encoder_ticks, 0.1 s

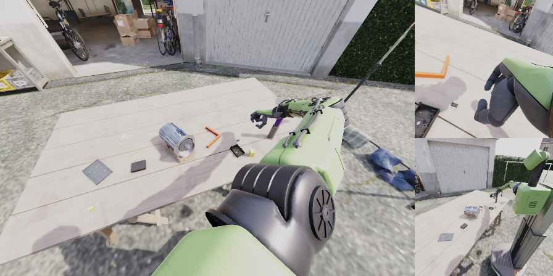R joints -46 82 45 45 111, 291 -691 139, 17 30 -94, 92 -38 4, 11, tips 18 29 106, 18 65 108, 7 44 74, -10 40 66. Torso joints 735. Base. Head -48 50. Camera 101 -58 726, 43 -48 -77, -74 -67 0
1519,2980,2563,2563,3312,11,18,29,106,18,65,108,7,44,74,-10,40,66,735,0,0,2048,1502,2616

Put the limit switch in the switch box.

1516,2988,2552,2582,3321,10,18,29,107,17,65,108,7,44,74,-10,40,66,716,0,0,2048,1503,2616
